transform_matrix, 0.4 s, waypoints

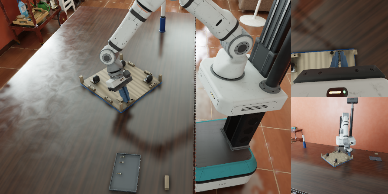R 567 51 41, -25 27 -93, 78 63 -3, 6. Base. Camera 612 829 776, -13 -72 -68, -99 17 0
matrix: -0.575 0.779 -0.249 0.567 0.731 0.626 0.272 0.051 0.368 -0.025 -0.929 0.041; gripper: 0.006
base: 0.000 0.000 0.000

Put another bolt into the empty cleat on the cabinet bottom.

matrix: -0.575 0.779 -0.249 0.568 0.731 0.626 0.273 0.051 0.368 -0.025 -0.929 0.039; gripper: 0.004
